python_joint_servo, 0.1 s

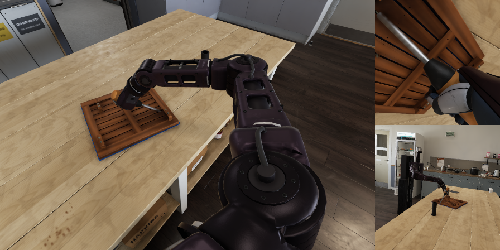R joints 70 64 -80 92 80 -39 -122, 601 -298 862, 93 -9 -36, -22 63 -74, 0, tips 30 51 88, 16 29 67, 5 25 65, -7 22 62, -18 23 63. Torso joints 587. Base. Head -51 50. Camera 100 -61 1304, 41 -50 -77, -77 -63 0
arm.servo_j([1.219, 1.124, -1.398, 1.612, 1.395, -0.680, -2.129])
arm.gripper.move(0.000)
arm.move_thumb(0.030, 0.051, 0.088)
arm.move_index(0.016, 0.029, 0.067)
arm.move_middle(0.005, 0.025, 0.065)
arm.move_ring(-0.007, 0.022, 0.062)
arm.move_little(-0.018, 0.023, 0.063)
torso.move(0.587)
base.move(0.000, 0.000, 0.000)
head.move(-0.886, 0.873)

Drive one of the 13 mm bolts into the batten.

arm.servo_j([1.210, 1.132, -1.398, 1.610, 1.412, -0.667, -2.151])
arm.move_thumb(0.028, 0.060, 0.082)
arm.move_index(0.015, 0.036, 0.043)
arm.move_middle(0.004, 0.039, 0.047)
arm.move_ring(-0.008, 0.035, 0.044)
arm.move_little(-0.020, 0.035, 0.036)
